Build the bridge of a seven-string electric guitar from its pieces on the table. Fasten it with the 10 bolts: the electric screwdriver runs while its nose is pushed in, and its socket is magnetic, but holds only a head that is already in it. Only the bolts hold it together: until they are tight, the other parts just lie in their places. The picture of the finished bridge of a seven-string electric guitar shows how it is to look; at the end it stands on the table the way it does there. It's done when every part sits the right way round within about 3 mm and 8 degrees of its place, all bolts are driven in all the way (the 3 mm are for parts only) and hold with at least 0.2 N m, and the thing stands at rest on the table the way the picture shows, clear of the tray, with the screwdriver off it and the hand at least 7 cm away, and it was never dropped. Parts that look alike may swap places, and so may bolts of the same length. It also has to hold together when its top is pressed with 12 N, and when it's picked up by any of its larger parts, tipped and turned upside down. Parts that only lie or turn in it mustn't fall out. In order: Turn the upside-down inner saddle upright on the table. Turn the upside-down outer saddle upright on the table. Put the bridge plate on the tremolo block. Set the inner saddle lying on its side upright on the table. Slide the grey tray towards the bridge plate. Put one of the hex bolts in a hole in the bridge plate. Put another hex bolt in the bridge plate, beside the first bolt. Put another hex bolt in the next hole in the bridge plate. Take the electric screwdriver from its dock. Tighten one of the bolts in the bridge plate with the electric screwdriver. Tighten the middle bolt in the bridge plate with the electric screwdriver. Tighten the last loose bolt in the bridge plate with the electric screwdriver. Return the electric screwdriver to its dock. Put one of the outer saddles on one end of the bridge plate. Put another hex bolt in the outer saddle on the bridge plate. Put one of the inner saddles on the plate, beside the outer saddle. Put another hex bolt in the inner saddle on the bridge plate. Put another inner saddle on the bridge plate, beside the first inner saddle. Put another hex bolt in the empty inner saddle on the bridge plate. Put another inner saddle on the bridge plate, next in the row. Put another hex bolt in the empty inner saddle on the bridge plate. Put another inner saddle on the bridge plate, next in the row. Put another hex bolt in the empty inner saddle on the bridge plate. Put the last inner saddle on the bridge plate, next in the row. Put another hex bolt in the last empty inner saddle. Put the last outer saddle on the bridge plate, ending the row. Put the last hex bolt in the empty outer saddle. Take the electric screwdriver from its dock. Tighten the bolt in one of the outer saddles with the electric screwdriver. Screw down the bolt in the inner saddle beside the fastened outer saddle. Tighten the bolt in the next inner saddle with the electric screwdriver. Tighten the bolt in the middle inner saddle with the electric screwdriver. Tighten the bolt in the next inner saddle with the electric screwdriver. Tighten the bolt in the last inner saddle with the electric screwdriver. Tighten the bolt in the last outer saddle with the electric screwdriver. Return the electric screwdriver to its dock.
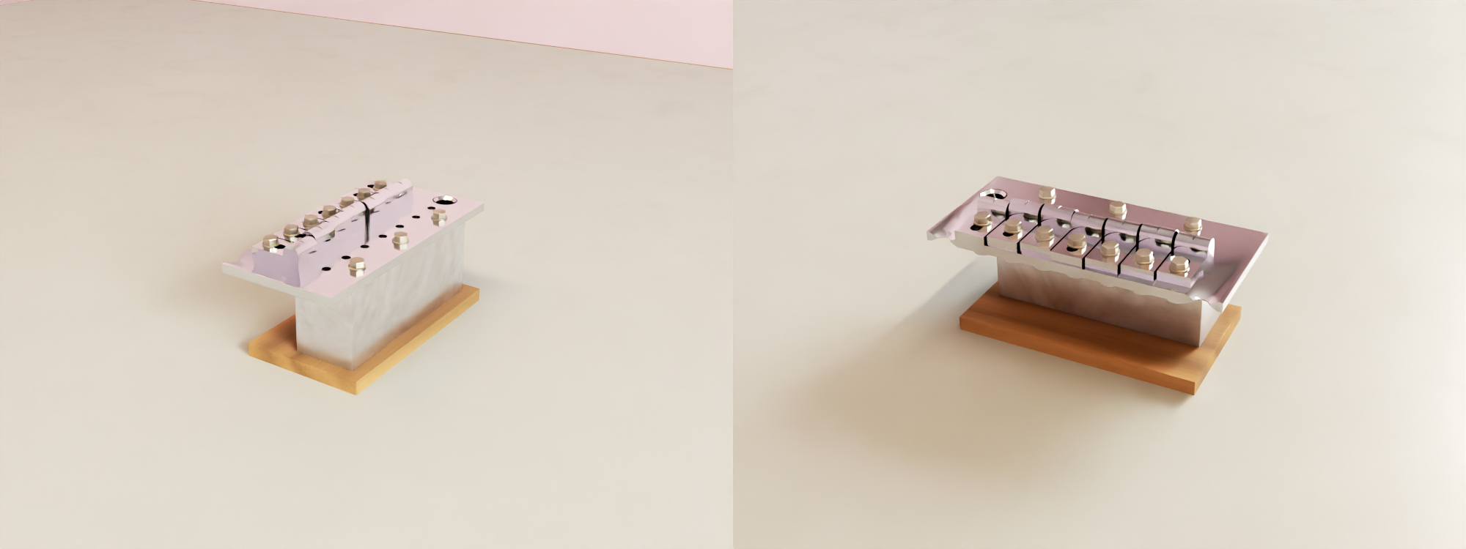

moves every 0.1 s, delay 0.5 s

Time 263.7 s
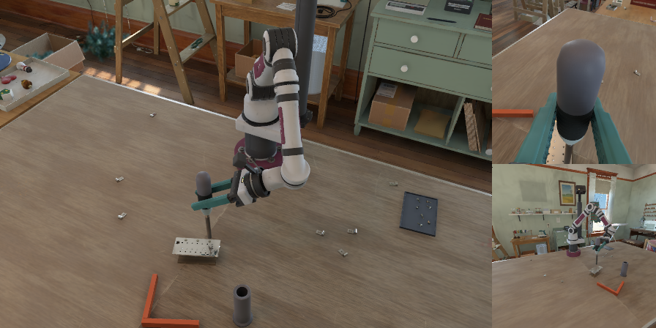C542 R468688428411545509511502599034

R522488449501483502500
R523492449502484503500
R523496449502484503500
R520501455502486503500
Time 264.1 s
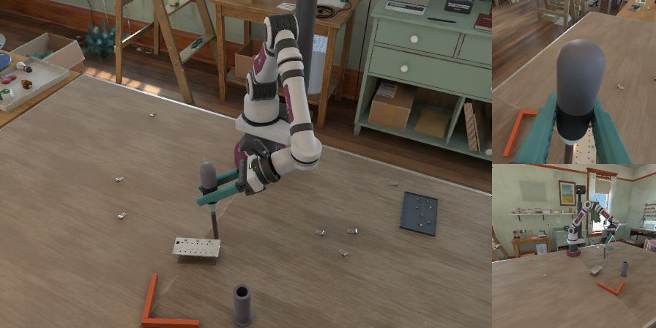C542 R474673415412547494498508600034

R518506464502488503500
R513509476502492502500
R507509487501496501500
R503507494
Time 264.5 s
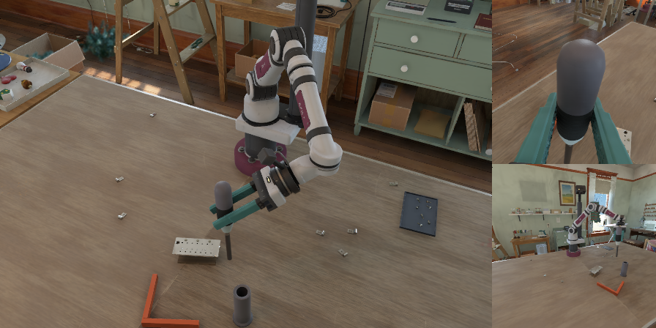C542 R483669393414545475475505597034

R501503498500499501500
hold
hold
hold
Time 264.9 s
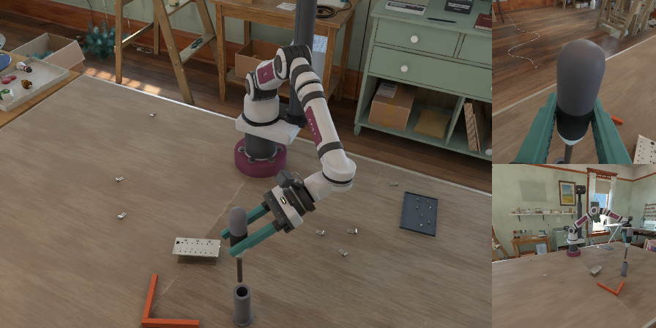C542 R489671379417543465462501593034

hold
hold
hold
hold
